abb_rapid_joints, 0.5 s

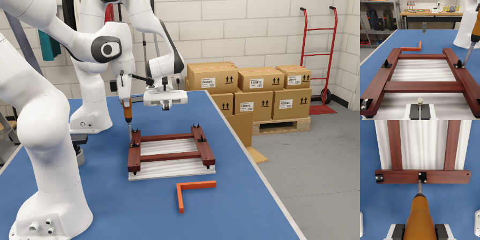R joints 9 -30 56 151 30 51 41, 240 -1 241, 3 -1 -100, 0 -100 1, 35. L joints -31 13 30 155 84 71 15, 397 182 142, 0 -97 -24, -100 0 0, 2. Camera 319 -1138 618, 9 92 -38, 99 -11 -3
T_ROB_R: MoveAbsJ [8.8,-30.3,56.3,151.0,30.3,50.8,41.0], vmax, fine, tool0;
T_ROB_R: g_MoveTo 35.2;
T_ROB_L: MoveAbsJ [-30.8,13.0,29.9,154.9,83.5,70.6,14.9], vmax, fine, tool0;
T_ROB_L: g_MoveTo 1.7;

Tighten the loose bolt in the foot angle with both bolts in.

T_ROB_R: MoveAbsJ [10.7,-32.3,53.4,153.3,31.4,51.4,38.7], vmax, fine, tool0;
T_ROB_R: g_MoveTo 0.0;
T_ROB_L: g_MoveTo 0.0;
